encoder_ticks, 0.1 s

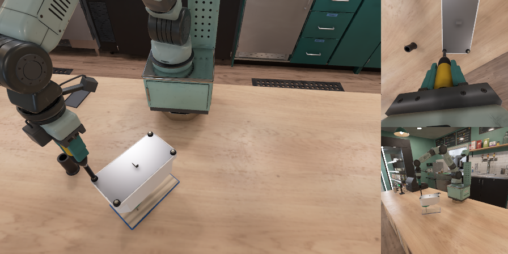R joints 13 27 -6 93 3 60 7, 477 -176 336, 0 0 -100, 45 89 0, 32. Camera 726 97 756, -62 -5 -78, -8 100 1
2194,2355,1984,3108,2080,2726,2130,32

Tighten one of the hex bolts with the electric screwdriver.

2195,2359,1984,3113,2081,2717,2129,0
